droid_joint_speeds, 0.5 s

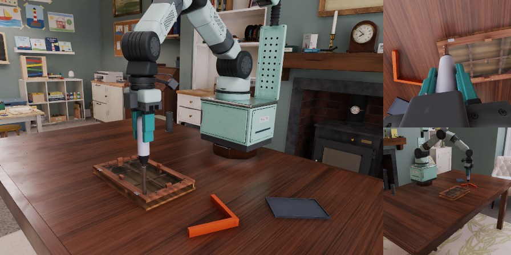R joints -1 49 19 82 -17 51 24, 555 93 199, 0 1 -100, -1 -100 -1, 31. Camera 949 650 395, -70 -67 -25, -70 71 3

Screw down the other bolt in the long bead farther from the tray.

[0.64, 0.17, 0.42, -0.07, 0.30, 0.05, -0.58, 1.00]
